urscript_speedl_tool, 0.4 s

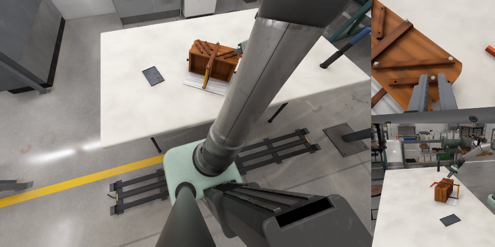R 275 437 606, -25 76 60, 91 -3 41, 13. Base. Camera 623, 0 91 40, 100 0 0

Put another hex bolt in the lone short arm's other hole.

speedl(in_tool([0.010, 0.000, -0.011, 0.00, 0.00, 0.00]), a=5)
rq_move(225)
set_base([0.000, 0.000, 0.000])
